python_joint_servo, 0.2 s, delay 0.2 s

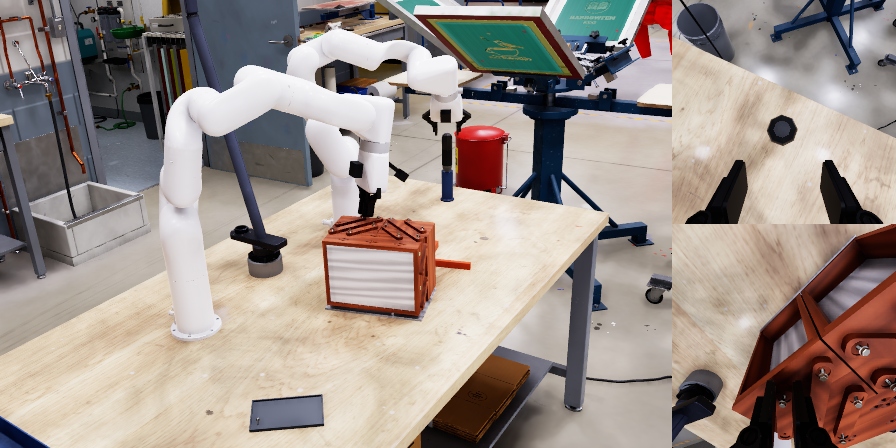R joints 51 10 8 102 -1 78 -2, 314 76 231, -10 -16 -98, 87 -49 -1, 14. L joints -31 -29 -19 142 -43 61 -93, 219 688 270, -22 45 -87, 90 44 0, 62. Camera 1299 -1315 907, -57 73 -39, 80 59 -7
right.servo_j([0.889, 0.181, 0.133, 1.784, -0.019, 1.364, -0.036])
right.gripper.move(0.014)
left.servo_j([-0.541, -0.511, -0.329, 2.474, -0.753, 1.068, -1.620])
left.gripper.move(0.062)

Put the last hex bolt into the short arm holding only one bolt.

right.servo_j([0.872, 0.140, 0.123, 1.774, -0.006, 1.399, -0.025])
